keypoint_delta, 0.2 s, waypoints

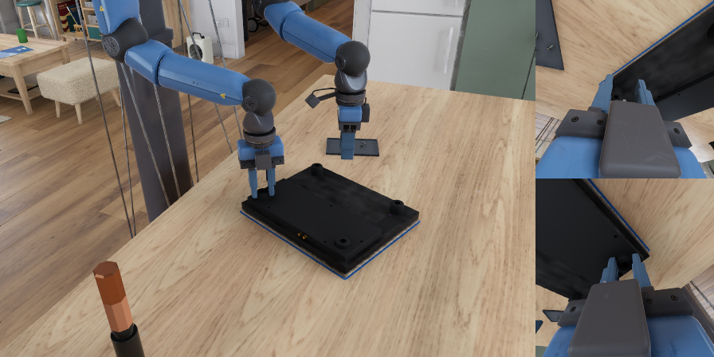R -33 574 889, 0 100 0, -99 0 -17, 28. L 172 536 997, 0 100 0, -9 0 -100, 42. Base. Camera 638, -2 52 85, 100 4 0

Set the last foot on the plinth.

R500506500473501495528501505 L499500500500500500500499500 B500500500
